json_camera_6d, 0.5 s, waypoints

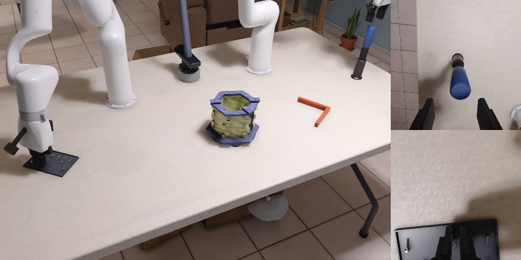R -496 92 1139, -9 89 45, -91 -26 33, 10. L 732 -469 1457, 0 79 62, -86 31 -40, 56. Camera 1572, 0 -79 -62
{"right": {"position": [-0.496, 0.092, 1.139], "rotation": [-0.412, 0.381, -0.828, -0.907, -0.257, 0.333], "gripper": 0.010}, "left": {"position": [0.732, -0.469, 1.457], "rotation": [0.506, 0.532, -0.679, -0.863, 0.312, -0.398], "gripper": 0.056}}

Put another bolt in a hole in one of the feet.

{"right": {"position": [-0.495, 0.100, 1.146], "rotation": [-0.411, 0.380, -0.828, -0.907, -0.257, 0.333], "gripper": 0.011}, "left": {"position": [0.732, -0.469, 1.458], "rotation": [0.506, 0.532, -0.679, -0.862, 0.312, -0.398], "gripper": 0.056}}
